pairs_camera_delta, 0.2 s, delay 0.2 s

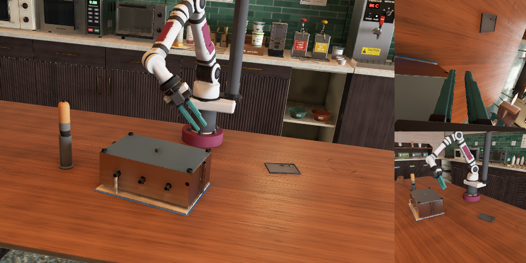R 8 -21 1241, 58 78 24, 81 -54 -21, 16. Camera 1355, 8 -93 -35

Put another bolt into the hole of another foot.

position x=+54 y=+5 z=+27 rotation rx=-9.7 ry=-30.7 rz=-4.5 grip=-1
